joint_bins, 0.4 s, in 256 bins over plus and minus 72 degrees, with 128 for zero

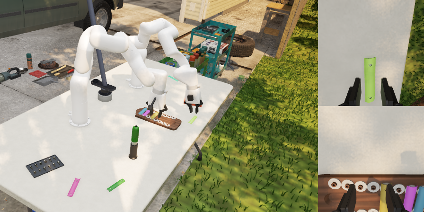R joints 31 10 3 130 0 40 122, 436 -70 85, 0 1 -100, -100 -4 0, 46. L joints 45 27 -27 119 16 23 98, 604 167 66, 26 0 -96, 96 0 26, 31. Camera 1057 -1475 1010, -34 80 -49, 88 46 12

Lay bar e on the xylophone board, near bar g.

129 155 127 89 127 140 130 122 110 138 131 105 131 162 115 115
